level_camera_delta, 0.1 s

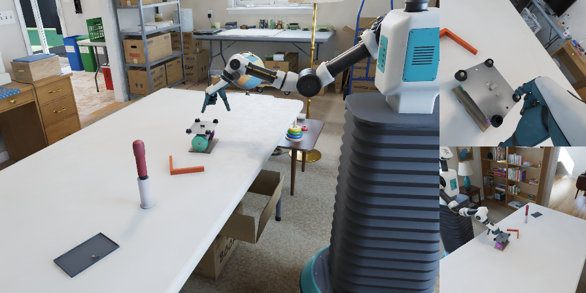R -41 528 1501, 0 100 1, -99 0 -10, 71, tips 15 -12 123, 16 104 124, 6 44 74, -10 40 66, -21 39 60. Base. Camera 682, -2 43 90, 100 4 0

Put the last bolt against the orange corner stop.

R500497500500500500481t500516501i499488501m500500501r500500499l500500500 B500500500
